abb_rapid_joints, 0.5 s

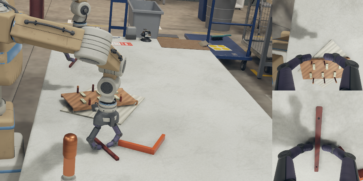R joints 88 28 -118 92 -61 -4 136, 385 -246 -2, 0 0 -100, 95 32 0, 21, tips 0 -19 129, 0 18 130. L joints 110 40 -117 111 -71 7 -9, 371 292 131, 1 0 -100, 98 21 1, 29, tips 0 23 130, 0 -23 130. Torso joints 481. Base. Camera 66 -1554 739, 28 89 -36, 96 -26 9
T_ROB_R: MoveAbsJ [87.9,27.9,-117.9,92.4,-60.5,-4.4,135.8], vmax, fine, tool0;
T_ROB_R: g_MoveTo 20.9;
T_ROB_R: Set_thumb [0.0,-19.5,129.4];
T_ROB_R: Set_index [0.0,18.1,129.9];
T_ROB_L: MoveAbsJ [110.1,40.4,-117.2,111.4,-71.0,7.5,-8.8], vmax, fine, tool0;
T_ROB_L: g_MoveTo 29.3;
T_ROB_L: Set_thumb [0.0,23.0,129.7];
T_ROB_L: Set_index [0.0,-23.0,130.4];
Set_torso [481.2];
Set_base [0.0,0.0,0.0];

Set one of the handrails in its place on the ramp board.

T_ROB_R: MoveAbsJ [87.7,27.8,-118.0,91.9,-60.4,-4.3,135.5], vmax, fine, tool0;
T_ROB_R: g_MoveTo 9.6;
T_ROB_R: Set_thumb [0.0,-14.7,127.5];
T_ROB_R: Set_index [0.0,11.6,126.8];
T_ROB_L: Set_thumb [0.0,23.1,129.7];
T_ROB_L: Set_index [0.0,-22.4,130.3];
Set_base [0.1,0.0,0.0];
